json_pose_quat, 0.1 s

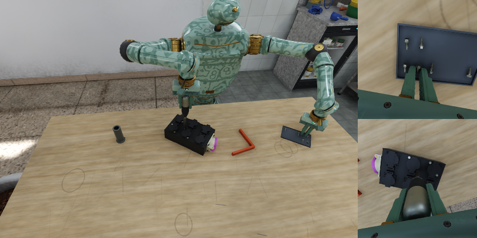R 508 -224 246, 3 0 -100, -16 -99 0, 34. L 556 445 15, 1 0 -100, -66 -75 0, 9. Base. Camera 1116 -328 797, -69 8 -72, 12 99 1
{"right": {"position": [0.508, -0.224, 0.246], "rotation": [0.001, 0.996, -0.083, 0.014], "gripper": 0.034}, "left": {"position": [0.556, 0.445, 0.015], "rotation": [0.001, -0.936, 0.353, -0.003], "gripper": 0.009}, "base": [0.000, 0.000, 0.000]}

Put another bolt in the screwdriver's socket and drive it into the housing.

{"right": {"position": [0.508, -0.223, 0.247], "gripper": 0.024}, "left": {"position": [0.555, 0.445, 0.010], "rotation": [0.001, -0.936, 0.353, -0.004], "gripper": 0.010}}
